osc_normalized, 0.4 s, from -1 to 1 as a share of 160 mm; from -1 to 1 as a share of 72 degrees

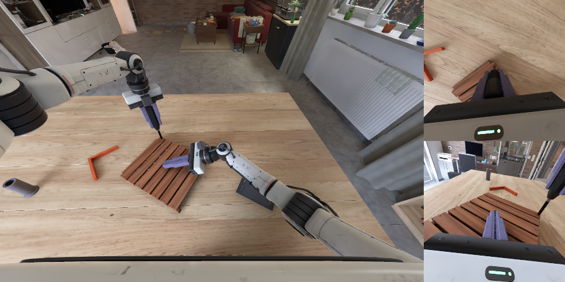R 459 192 51, -3 94 -33, 100 3 0, 2. L 622 257 138, 0 -1 -100, 57 -82 0, 29. Base. Head 0 50. Camera 145 -1 580, 64 0 -77, 0 -100 0

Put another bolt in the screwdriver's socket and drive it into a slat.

[0.000, 0.000, 0.000, 0.000, 0.000, 0.000, 0.99, -0.002, -0.007, -0.003, 0.000, 0.000, 0.000, 1.00, 0.000, 0.000, 0.000, 0.000, 0.000]
